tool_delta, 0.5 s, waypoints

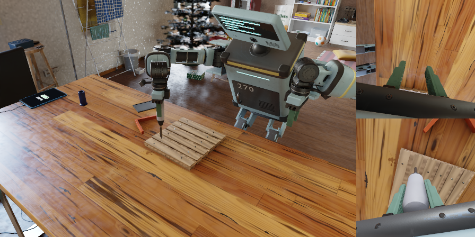R -78 637 1086, 0 100 0, 15 0 99, 37. L 442 551 879, 0 100 1, -63 1 -77, 41. Base. Camera 818, 0 53 85, 100 -1 0

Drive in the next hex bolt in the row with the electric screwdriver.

R499500503500500500490 L500500500500500500500 B500500500
